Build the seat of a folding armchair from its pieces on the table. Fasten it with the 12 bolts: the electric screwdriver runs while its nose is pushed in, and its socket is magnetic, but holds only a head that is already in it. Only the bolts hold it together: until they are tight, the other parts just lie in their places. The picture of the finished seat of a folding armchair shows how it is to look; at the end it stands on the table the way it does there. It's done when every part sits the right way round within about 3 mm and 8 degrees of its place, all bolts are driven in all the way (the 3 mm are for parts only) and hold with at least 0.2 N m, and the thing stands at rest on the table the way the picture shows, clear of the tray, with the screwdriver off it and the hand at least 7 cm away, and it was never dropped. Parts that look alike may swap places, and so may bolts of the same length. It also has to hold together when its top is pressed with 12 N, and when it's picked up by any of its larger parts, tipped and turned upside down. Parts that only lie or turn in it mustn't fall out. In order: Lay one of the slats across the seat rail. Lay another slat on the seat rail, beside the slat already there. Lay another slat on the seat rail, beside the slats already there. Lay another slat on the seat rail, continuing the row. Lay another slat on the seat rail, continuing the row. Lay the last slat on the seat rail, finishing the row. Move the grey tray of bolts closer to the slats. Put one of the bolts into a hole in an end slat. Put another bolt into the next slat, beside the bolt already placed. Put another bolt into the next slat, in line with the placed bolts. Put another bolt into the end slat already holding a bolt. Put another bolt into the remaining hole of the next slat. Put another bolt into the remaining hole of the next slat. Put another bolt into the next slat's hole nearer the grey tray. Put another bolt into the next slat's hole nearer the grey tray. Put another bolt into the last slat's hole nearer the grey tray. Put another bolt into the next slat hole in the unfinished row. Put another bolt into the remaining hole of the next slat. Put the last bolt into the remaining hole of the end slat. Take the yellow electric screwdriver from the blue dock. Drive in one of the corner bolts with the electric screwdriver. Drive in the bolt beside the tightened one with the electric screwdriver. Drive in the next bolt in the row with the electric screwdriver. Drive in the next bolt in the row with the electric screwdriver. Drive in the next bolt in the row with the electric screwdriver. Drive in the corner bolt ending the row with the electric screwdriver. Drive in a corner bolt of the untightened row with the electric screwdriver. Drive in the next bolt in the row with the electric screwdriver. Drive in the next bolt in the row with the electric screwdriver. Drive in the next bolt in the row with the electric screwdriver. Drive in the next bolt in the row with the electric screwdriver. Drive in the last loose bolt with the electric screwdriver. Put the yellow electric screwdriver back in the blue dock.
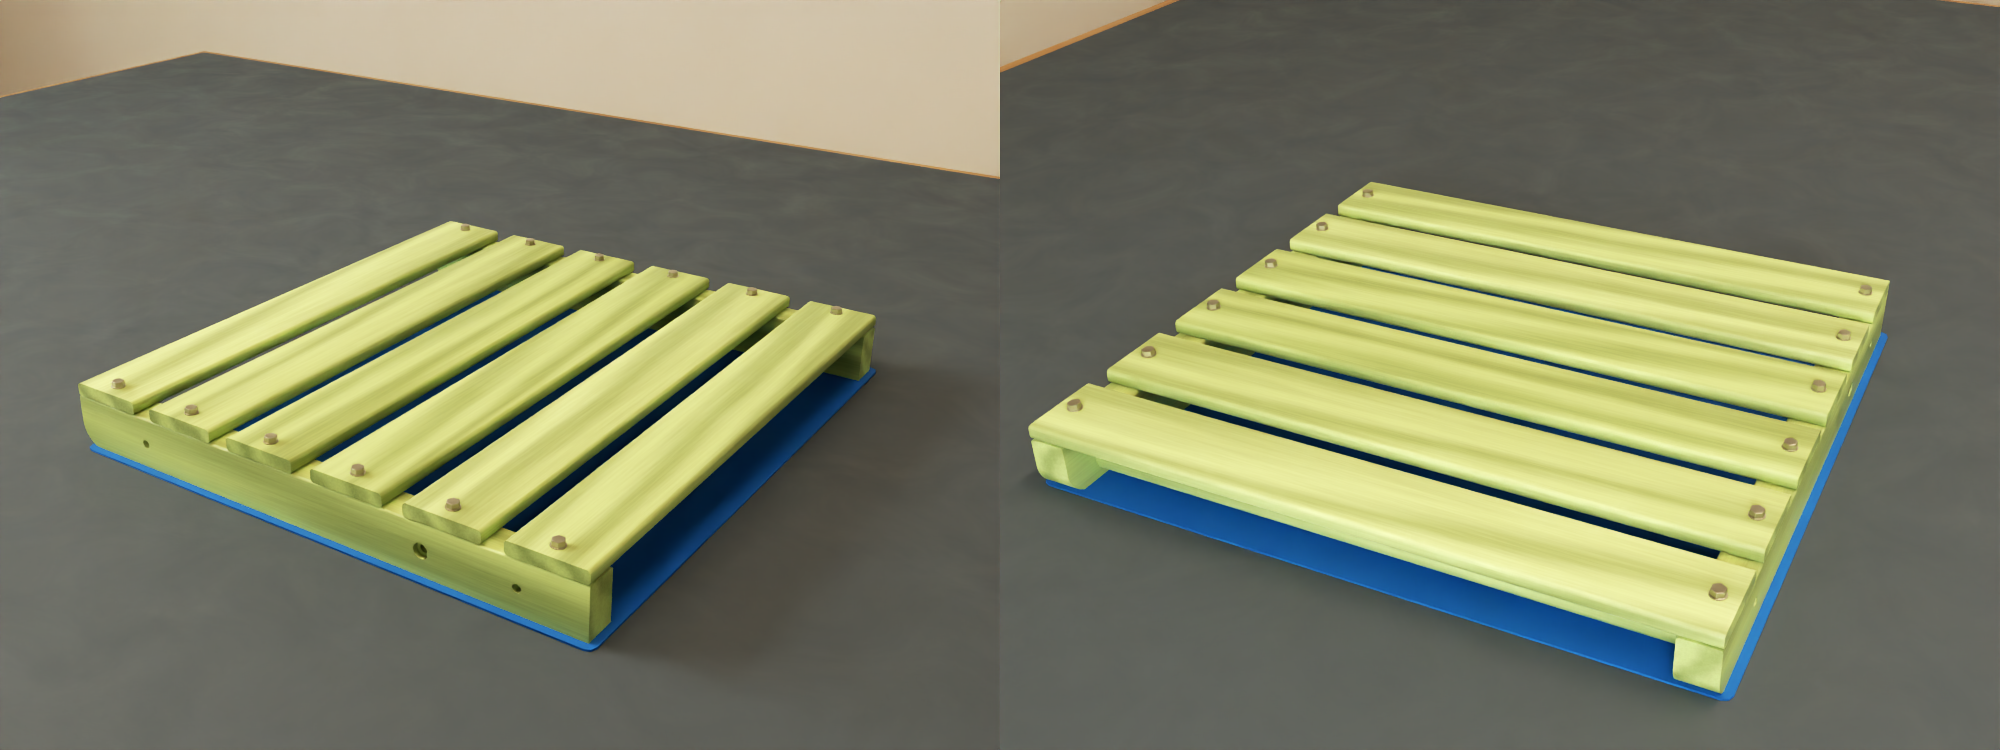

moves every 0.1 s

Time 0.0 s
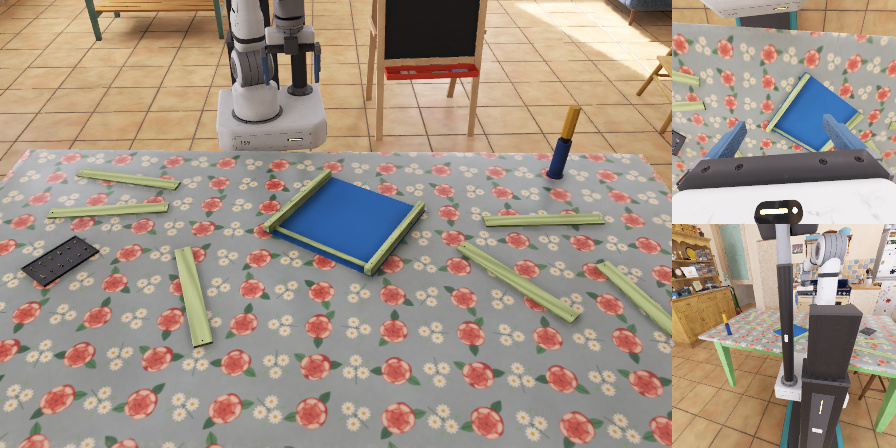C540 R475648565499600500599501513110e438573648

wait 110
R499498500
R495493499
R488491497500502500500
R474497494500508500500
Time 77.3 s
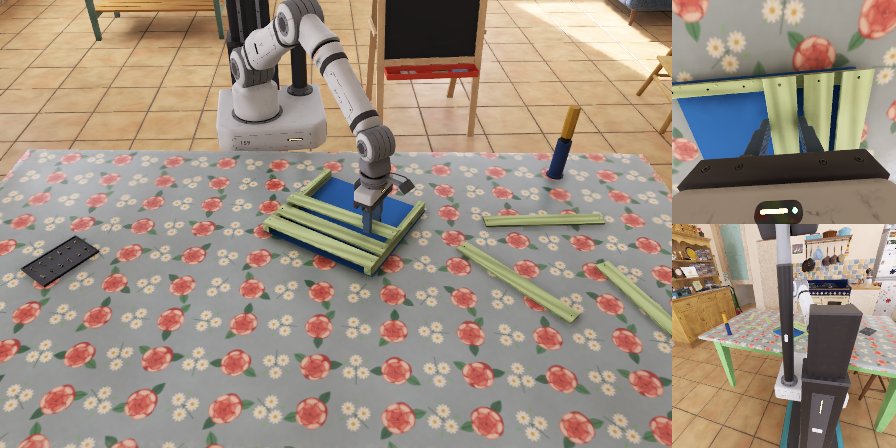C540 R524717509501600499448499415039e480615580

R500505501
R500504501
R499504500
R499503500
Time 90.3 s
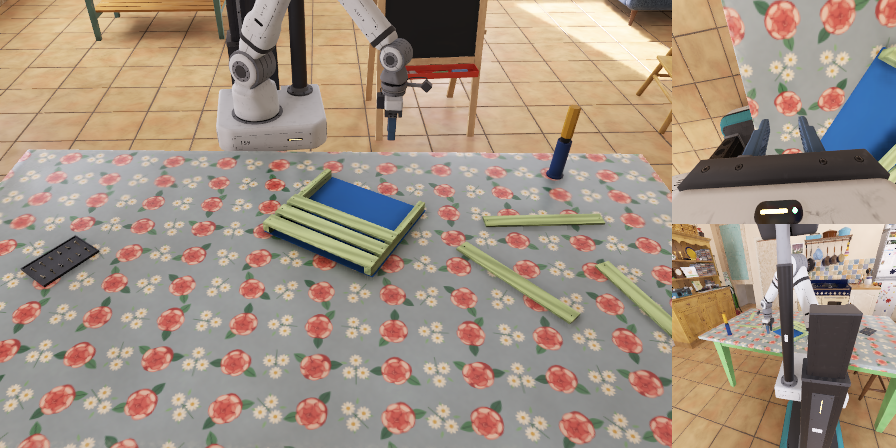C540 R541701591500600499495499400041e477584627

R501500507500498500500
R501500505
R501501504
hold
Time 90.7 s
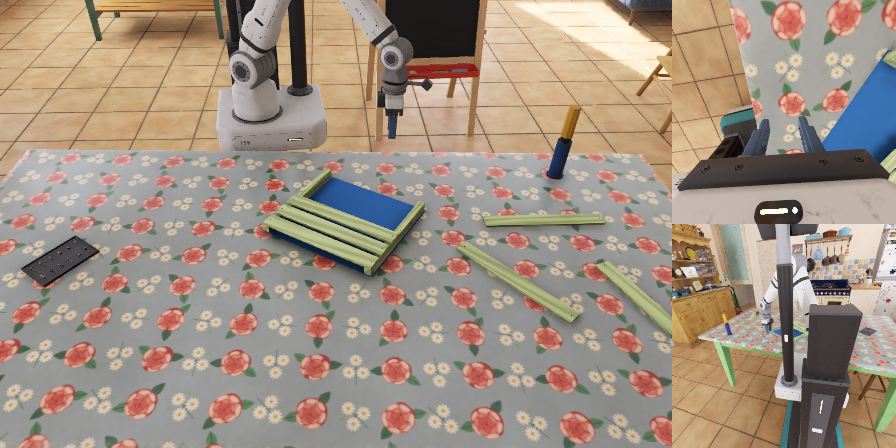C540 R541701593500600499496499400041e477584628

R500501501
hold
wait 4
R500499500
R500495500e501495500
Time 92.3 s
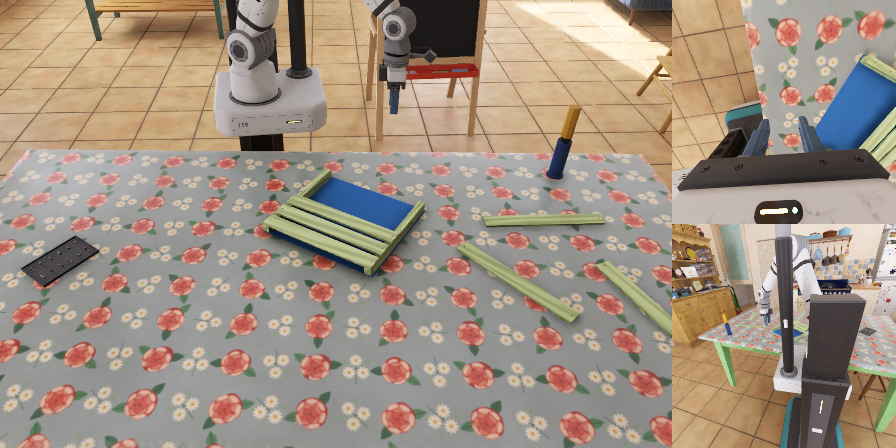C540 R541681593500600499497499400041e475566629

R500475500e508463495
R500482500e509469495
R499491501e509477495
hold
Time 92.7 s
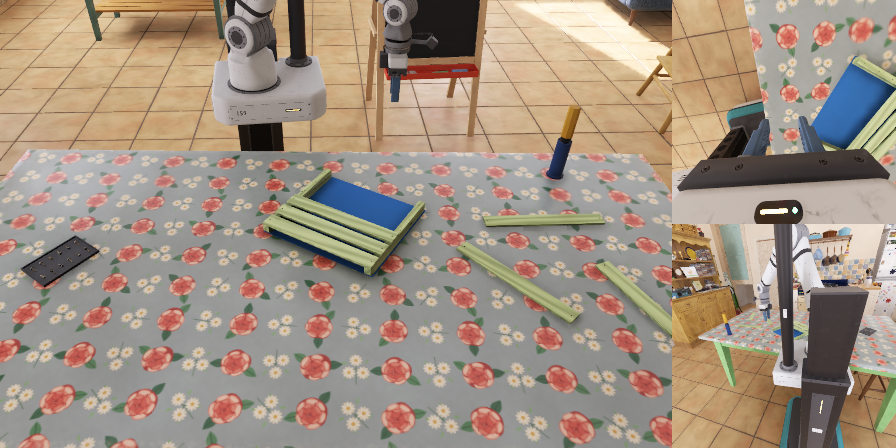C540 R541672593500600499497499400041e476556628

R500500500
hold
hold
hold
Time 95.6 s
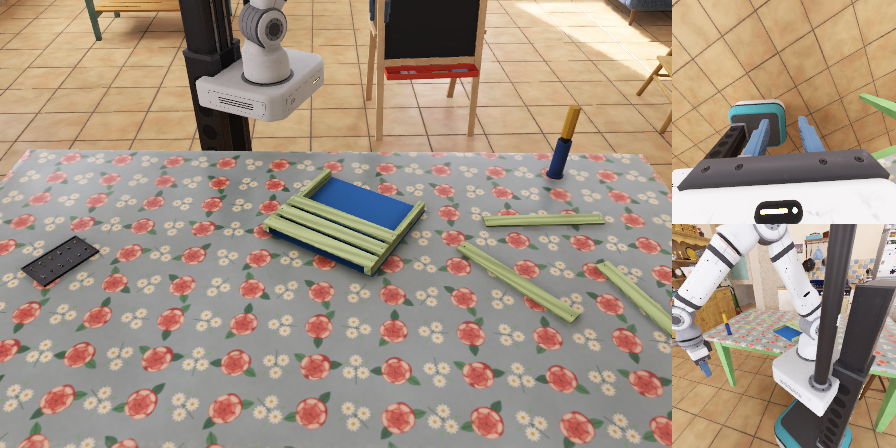C540 R540671736502600500592498460041e484556688

R510505496500502501500 B499501592
R504498487500503500500 B498500588
R502496487 B501503584
R512503495500502501500 B501502577
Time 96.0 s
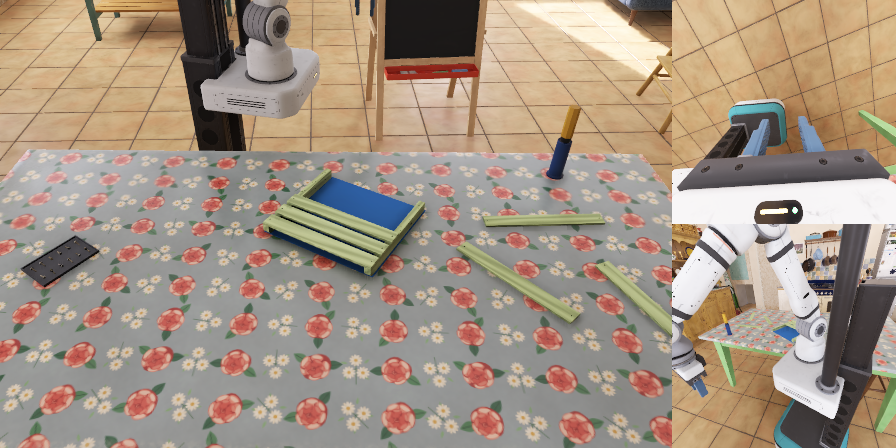C540 R528672753501600500597499476041e480556697

R510501489500503500500 B499499565
R508496483500504499500 B499500559
R514502488500504500500 B499501551
R515503489500504500500 B497500542
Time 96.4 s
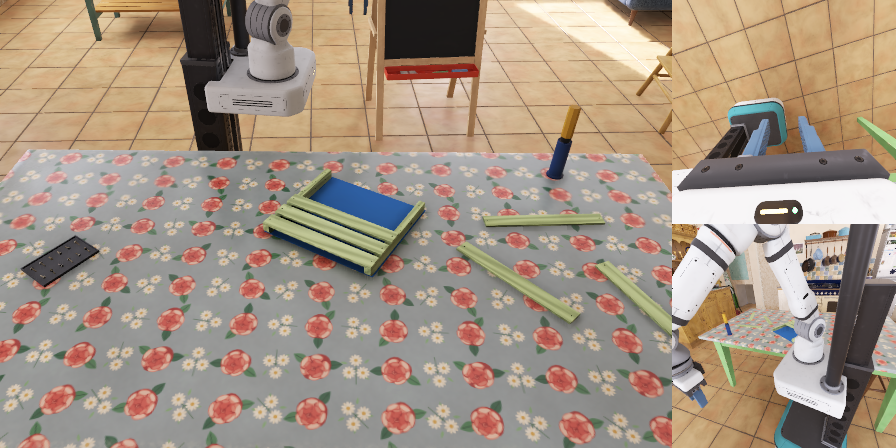C540 R521673760500600500599500484041e478556700

R510497485500504500500 B498500534
R513499487500505500500 B499501524
R517502489500505500500
R513500486500504500500
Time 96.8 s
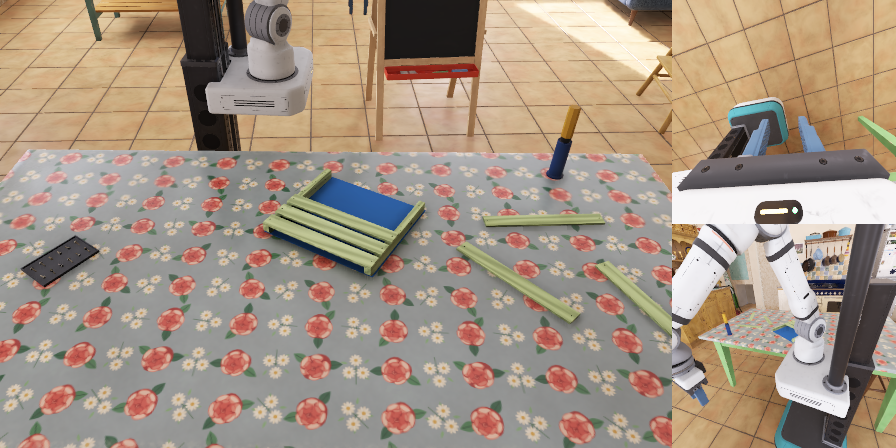C540 R522673759500600500598500482041e478556700

R510498488500503500500
R509500493500503500500
R506500496
R502499497
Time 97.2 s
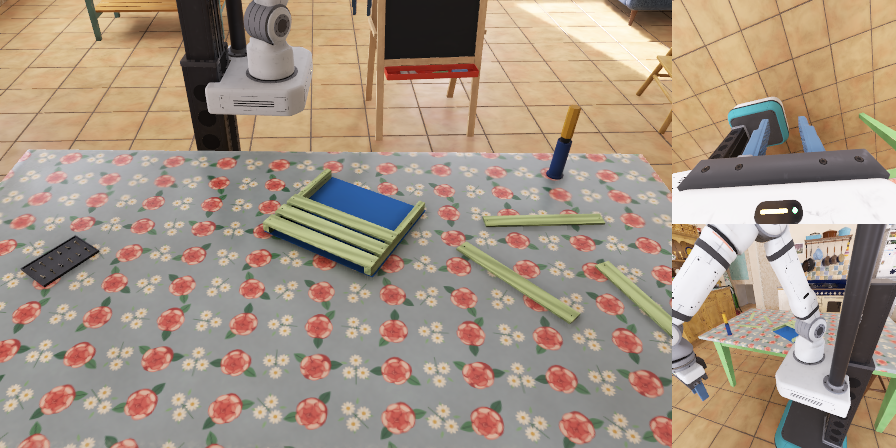C540 R525672755500600500598500479041e479556698

R501500499
R501500499
hold
hold
B500500500
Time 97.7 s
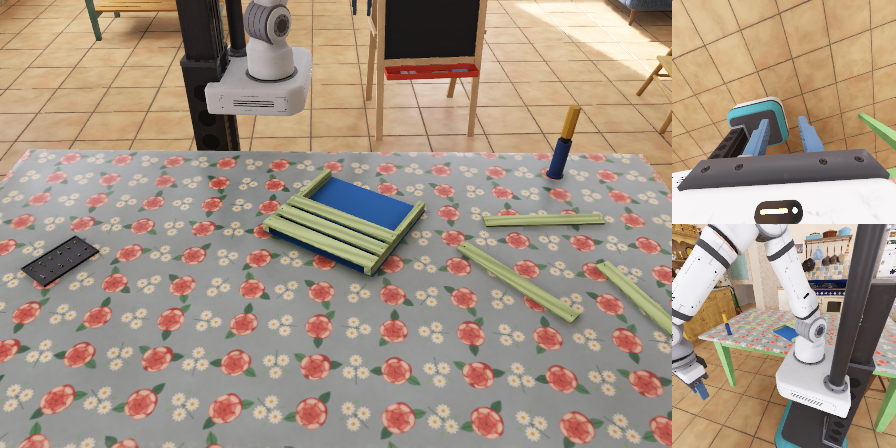C540 R525672755501600500598499479041e479556698

hold
B503500500
B507500500
B511500500
B515500499
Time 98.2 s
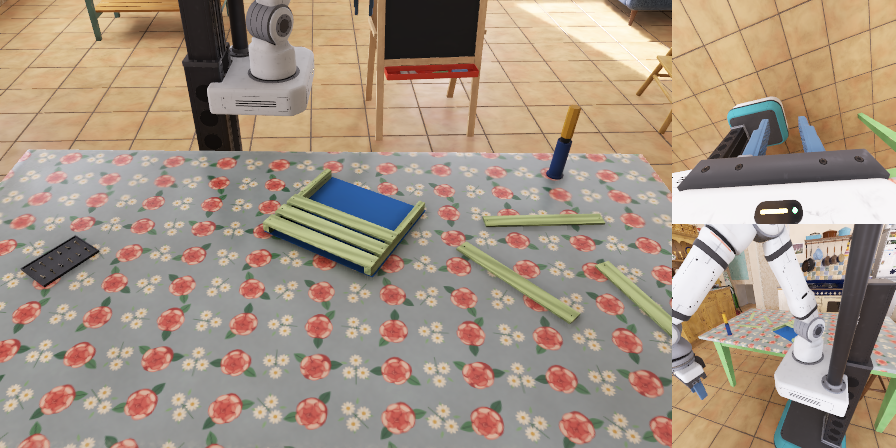C540 R527672755501600500598499479041e481556698

B520500499
R501500499 B524500498
R503500498 B528500497
R503500498500501500500 B532499496
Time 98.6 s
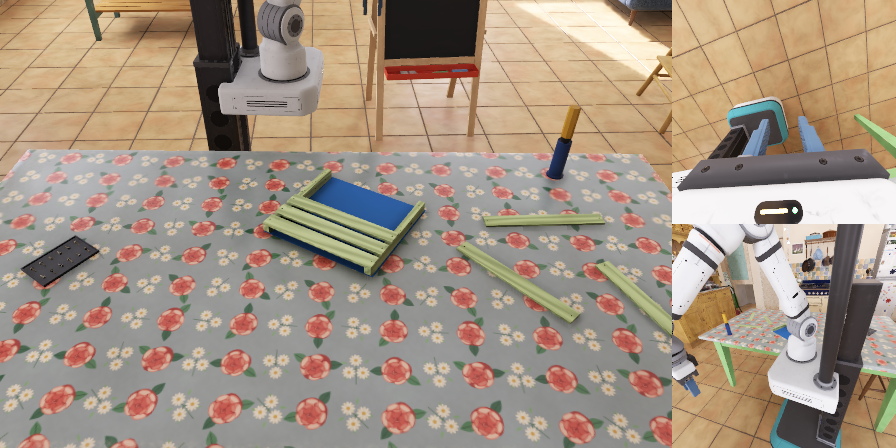C540 R536672755501600500598499479041e490555698

R502500498 B535499495
B539499495
B542499495
R501500499 B545499495
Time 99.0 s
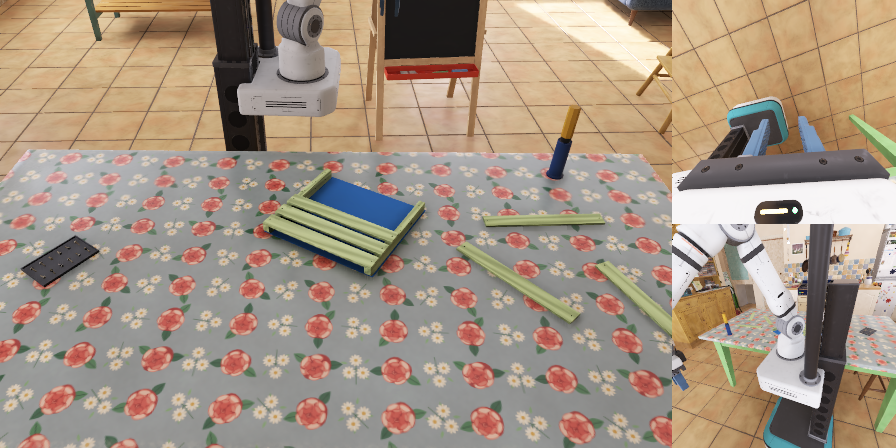C540 R550672754501600500598499479041e506555696

B548498495
R500500499 B551498494
B553498494
B555498495
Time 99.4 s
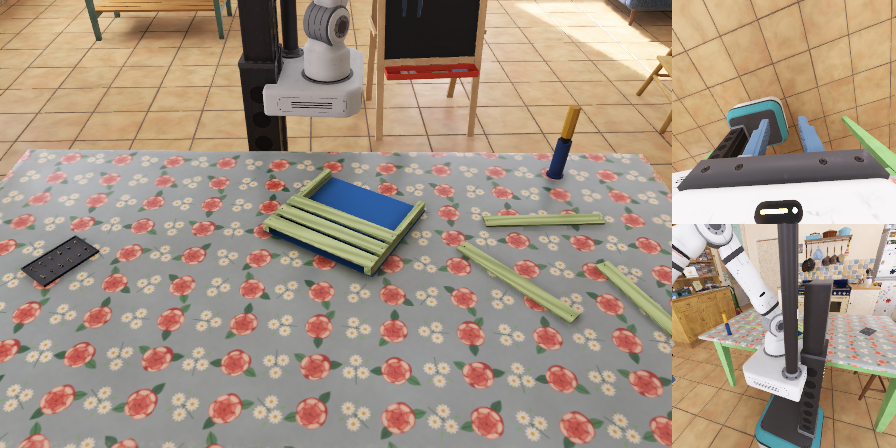C540 R573672752501600500598499478041e526555695

B557498495
B558498496
R499500500 B559498497
R498500501 B560498499
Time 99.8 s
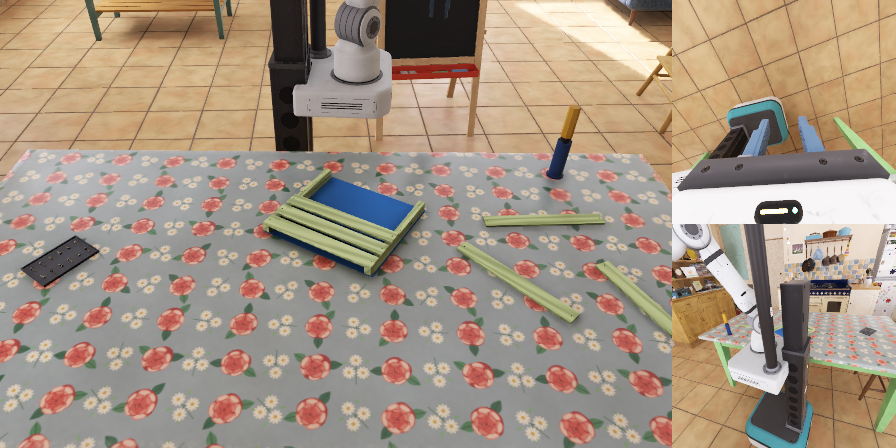C540 R594672749501600500597499477041e550555693

R497500501500499500500 B560498500
R498500502 B560498501
R497499502 B561498502
B560498503
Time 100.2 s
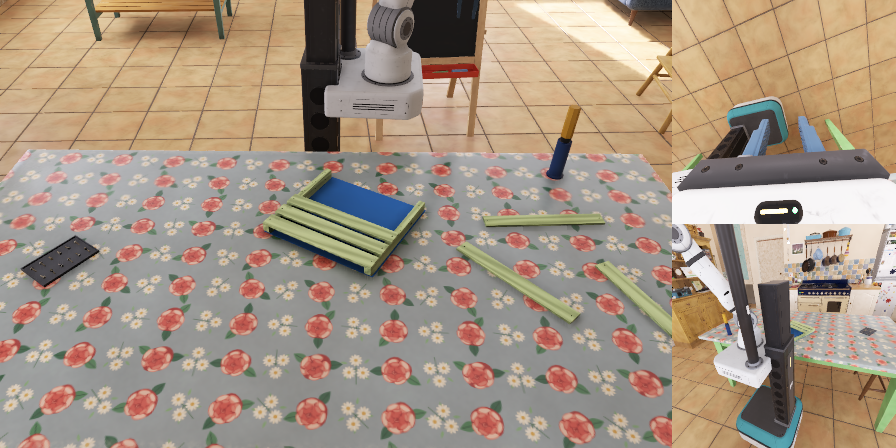C540 R621672747501600500597499477041e574555691

R498500501 B559498504
R498500501500499500500 B558498505
B557498505
R500500501 B556498504
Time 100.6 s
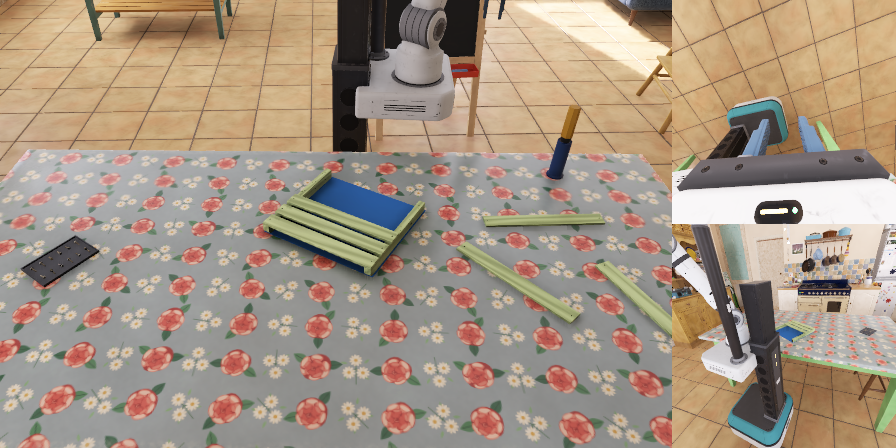C540 R644672746501600500598499478041e597555689

B554499505
B551499506
R498499501 B548499506
B546499506
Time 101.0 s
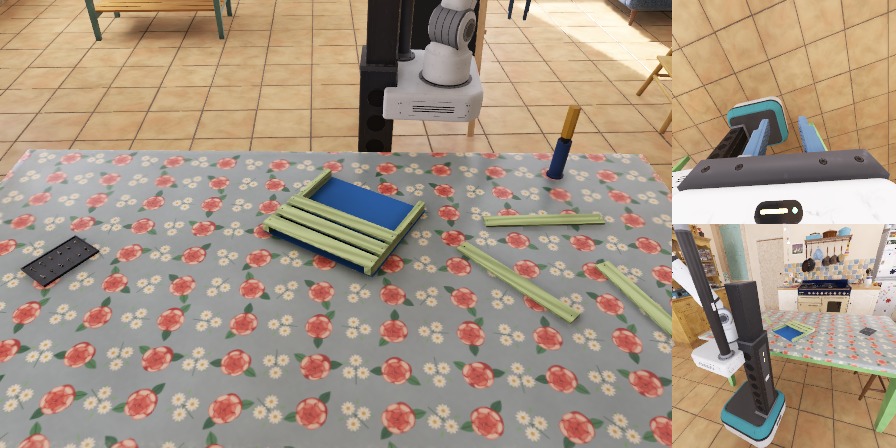C540 R665672744501600500597499478041e618555687

R500500501 B543499506
R500500501 B539499506
B536499506
B532500505
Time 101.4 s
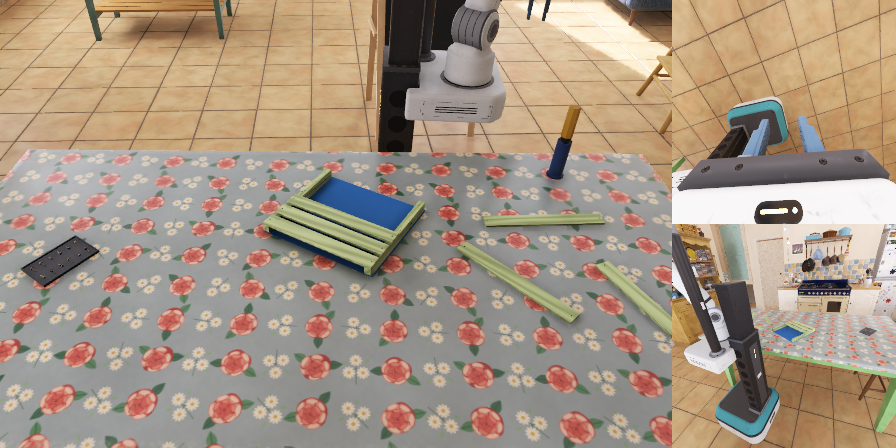C540 R681672743501600500597499478041e635555686

B529500505
B525500505
B520500505
B516500505
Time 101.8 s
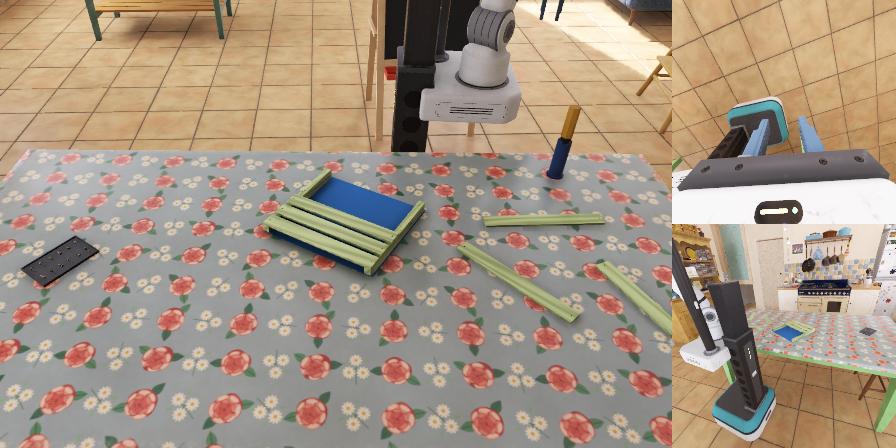C540 R692672742501600500597499477041e645555685

B512500505
B508500505
hold
hold
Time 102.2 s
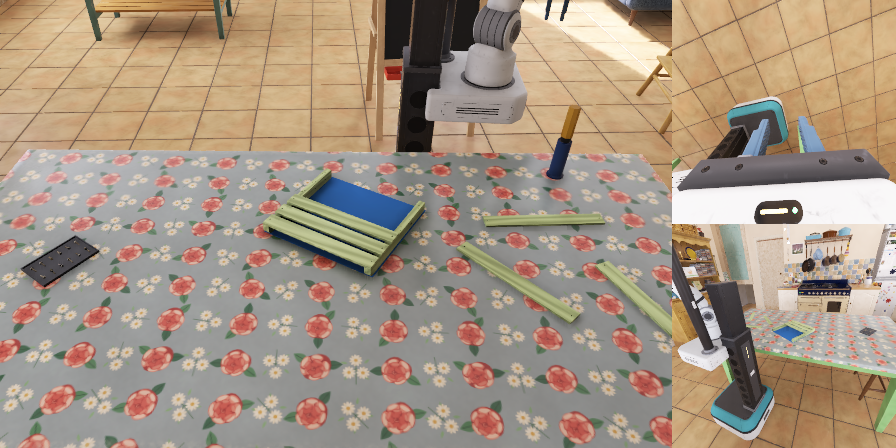C540 R695672742501600500597499478041e648555685

hold
R500500500
R501500500
hold
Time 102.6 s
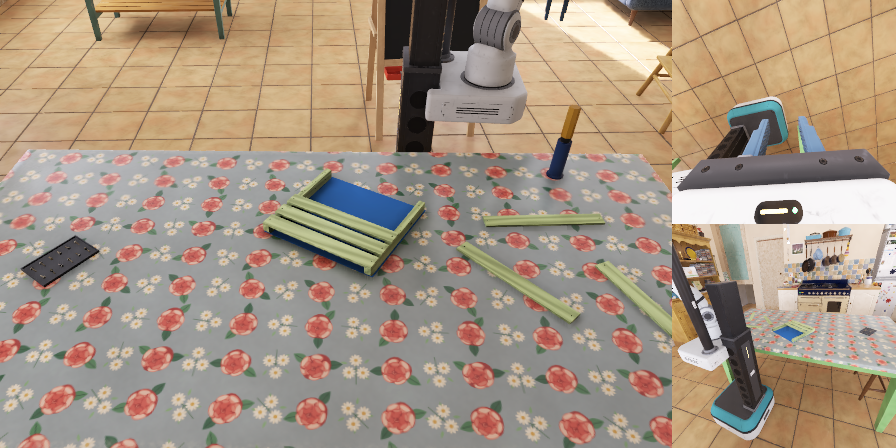C540 R695672742501600500597499478041e648556685

hold
hold
hold
hold
hold
B500500500
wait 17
R500499499
R502494496
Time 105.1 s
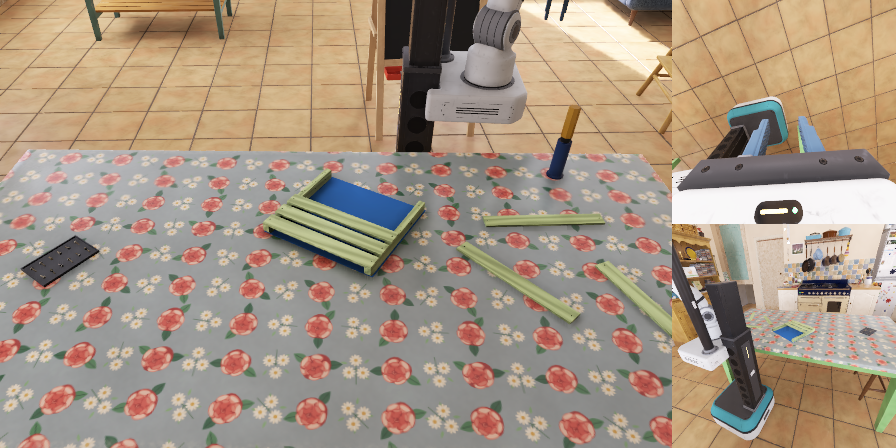C540 R695672742501600500597499478041e648555685

R504487491
R506482478500499500500
R508480465500497500500
R508481455500496500500
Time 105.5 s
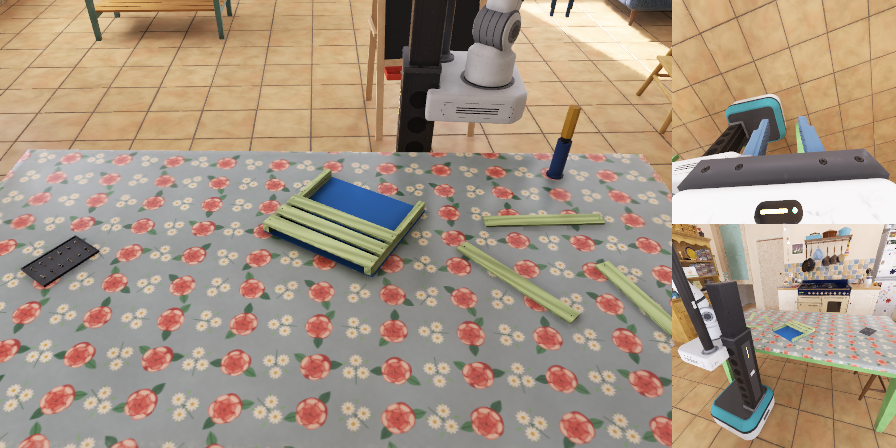C540 R698666734501600500598499479041e646552678

R507484450500496500500
R504488447499496500500
R502490446499496500500
R499493445499496500500
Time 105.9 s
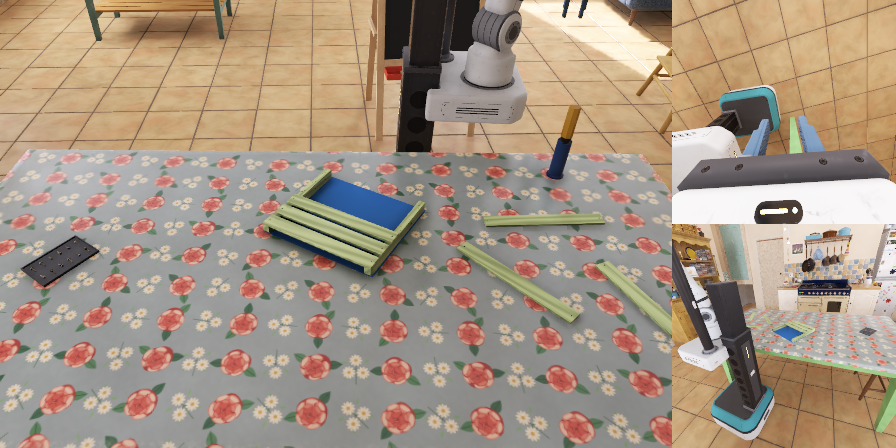C540 R700660713501600500599499485041e639548666

R497495445500495500505
R495496445499495500500
R493496446499495500503
R492497446499495500500
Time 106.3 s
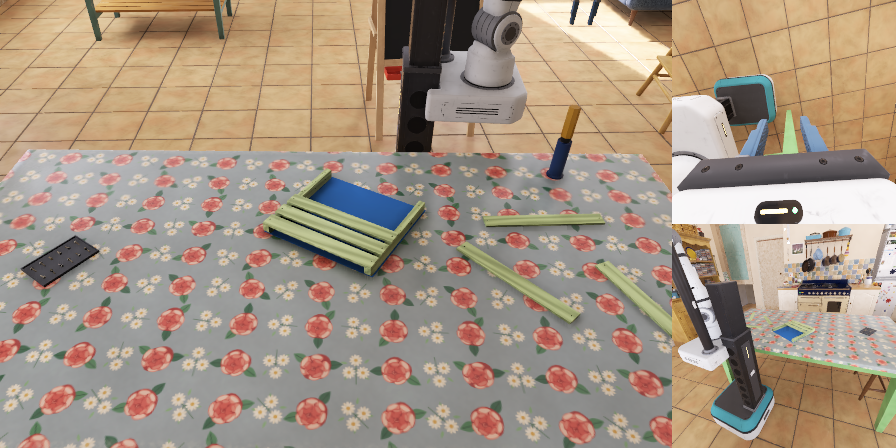C540 R698659691501600500600499492046e631546656

R491497445499495500500
R491498444499494500500
R490500444499494500504
R488502445499494500500
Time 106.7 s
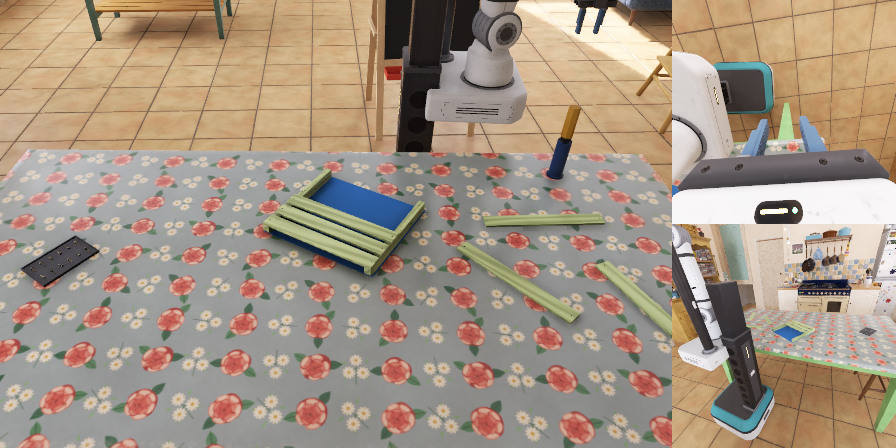C540 R695658668501600501600499499044e621545651

R486503446499495500507
R485502446499495500500
R484501445499494500500
R484501445499494500500
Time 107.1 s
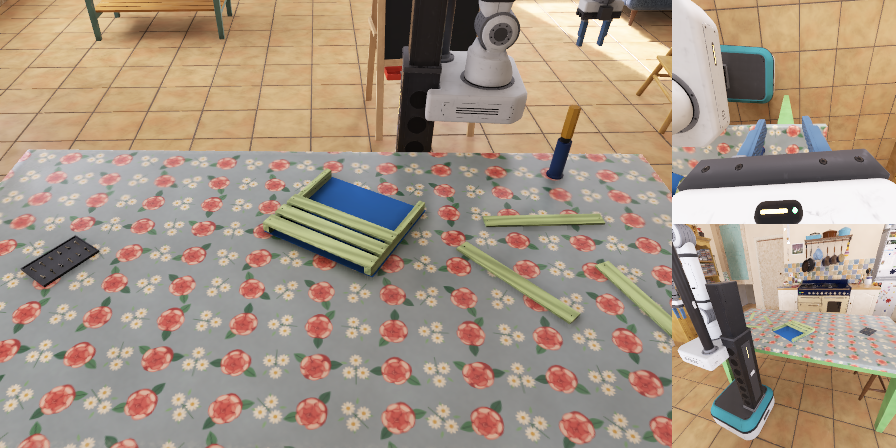C540 R689659646501600501600499507051e614545651

R483502446499494501505
R482502447498494501500
R481502447498494500500
R480503447499494500500
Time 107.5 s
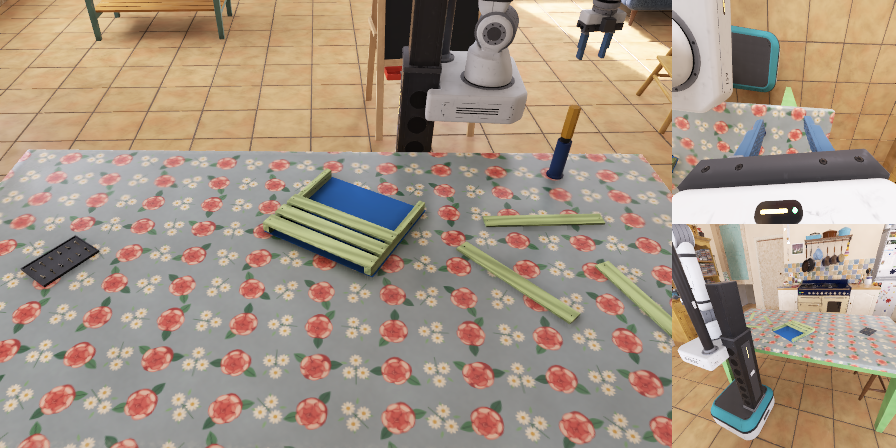C540 R682659625500600500599500515056e613545653

R479504447499494500504
R479504447499494501500
R477504448498494501500
R476505448499494501500
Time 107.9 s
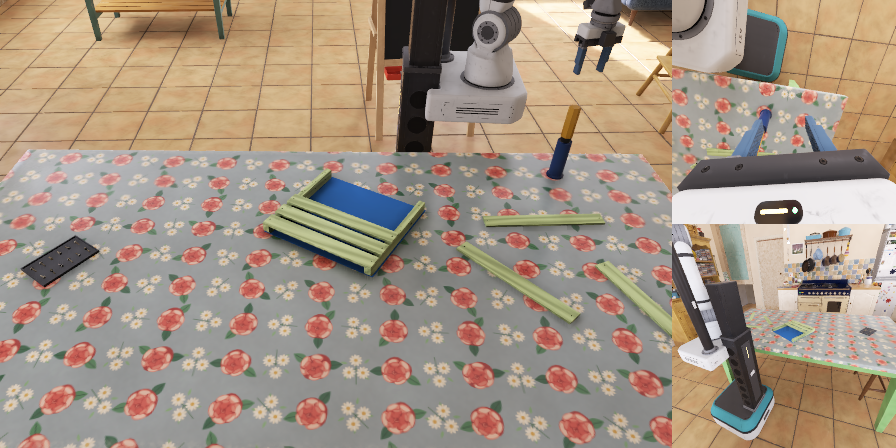C540 R675661607500600501597500522060e618545652

R476505448499494500503
R477505448499494500500
R476505450499494501500
R475506451499494501500
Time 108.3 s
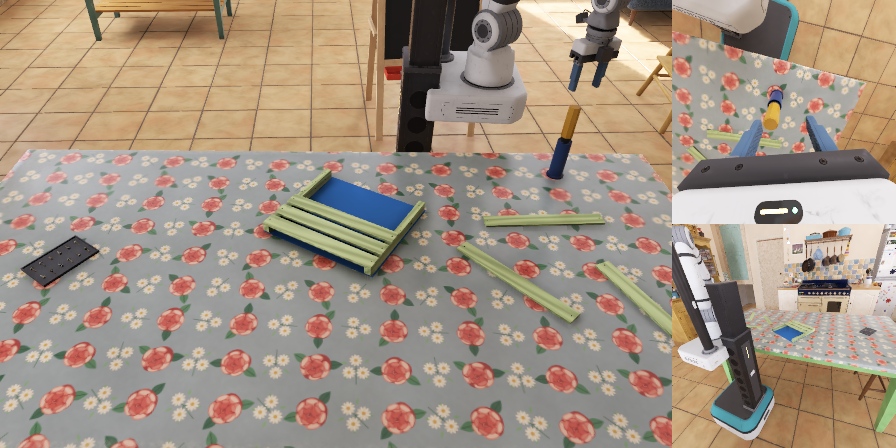C540 R665663586500600501595499530063e624545643

R475507450499494501500
R475507450499494500500
R474507451499494501500
R473507452499494501500
